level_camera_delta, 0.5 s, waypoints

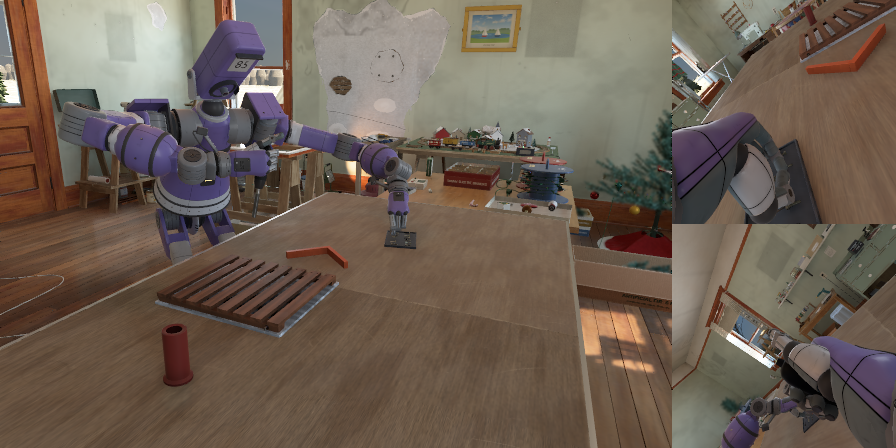R -154 186 1230, 49 0 87, 87 0 -49, 0, tips 69 94 79, 21 34 76, 5 31 65, -11 31 66. L 189 458 1391, 0 100 -8, 4 8 100, 0, tips 18 -40 106, 19 -52 108, 7 -45 63, -10 -43 55. Base. Camera 1237, 1 29 96, 100 -2 0

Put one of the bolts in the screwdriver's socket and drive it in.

R500500500499500500500t494502500i500499495m500502496r500500496 L500496500t501489494i502510493m500500501r500500501 B500500500
